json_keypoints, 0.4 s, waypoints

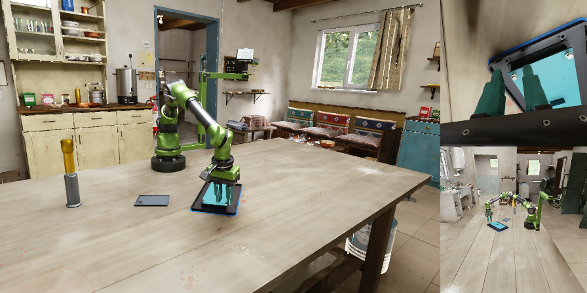R 512 -59 51, -8 17 -98, -89 -45 0, 27. Camera 1120 -569 438, -76 60 -25, 61 79 3
{"arm": {"points": [522.2, -79.1, 168.7, 533.2, -48.4, 50.8, 491.0, -69.8, 50.8]}}

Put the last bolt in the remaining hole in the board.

{"arm": {"points": [495.8, -86.5, 194.5, 515.6, -70.5, 74.9, 470.5, -84.9, 74.8]}}
